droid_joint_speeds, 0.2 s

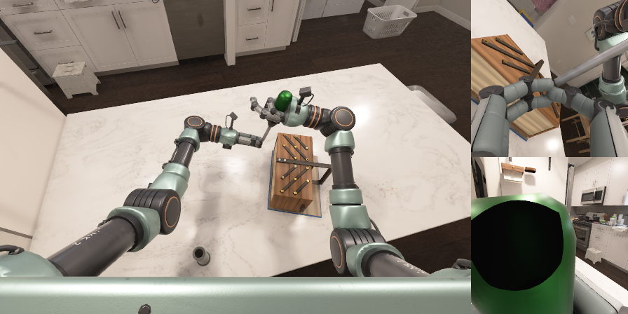R joints 19 6 92 100 -77 14, 554 -45 412, 18 97 16, 98 -20 9, 0, tips 0 7 136, 12 -31 60, -12 -31 61. L joints 35 -10 46 72 -88 39, 556 -93 227, -12 -98 -16, -68 -4 73, 0, tips 0 5 129, 12 -4 130, -12 -4 130. Torso joints 796. Base. Head 0 56. Camera 126 -1 785, 56 0 -83, 0 -100 0

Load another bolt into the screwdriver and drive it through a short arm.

[0.00, 0.00, 0.00, 0.00, 0.00, 0.00, 1.00, 0.000, 0.000, 0.000, 0.000, 0.000, 0.000, 0.000, 0.000, 0.000, 0.01, 0.00, 0.01, 0.00, 0.00, 0.02, 1.00, 0.000, 0.000, 0.000, 0.000, 0.000, 0.000, 0.000, 0.000, 0.000, 0.000, 0.000, 0.000, 0.00, 0.00, 0.00]
